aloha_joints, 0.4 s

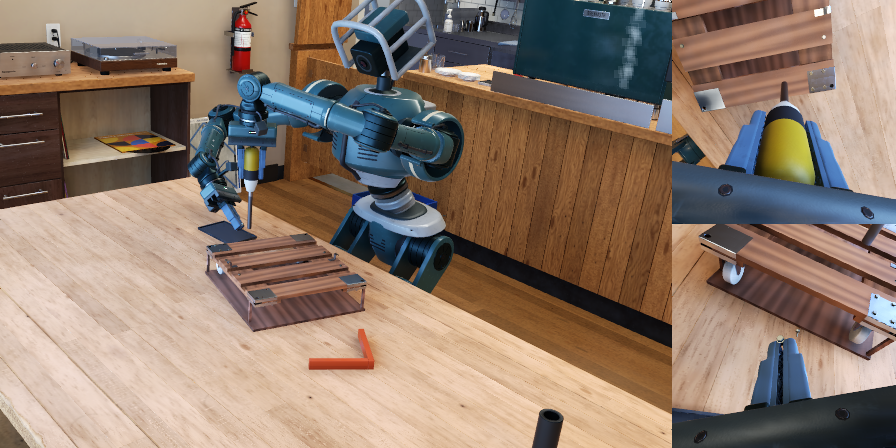R joints 64 59 -82 106 -55 46 -97, 421 -107 80, -1 83 -56, 88 27 39, 2. L joints 107 13 -87 77 -75 100 -62, 480 19 268, -1 0 -100, 79 -61 -1, 35. Torso joints 315. Base. Camera 1506 1363 803, -65 -66 -36, -73 68 8
[1.862, 0.230, -1.519, 1.343, -1.307, 1.747, -1.080, 0.32, 1.111, 1.028, -1.425, 1.850, -0.960, 0.804, -1.688, 0.02, 0.315, 0.000, 0.000, 0.000]

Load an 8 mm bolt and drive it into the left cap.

[1.891, 0.060, -1.514, 1.301, -1.270, 1.715, -0.796, 0.00, 0.920, 1.071, -1.312, 1.755, -0.547, 0.847, -1.693, 0.00, 0.316, 0.000, 0.000, 0.000]
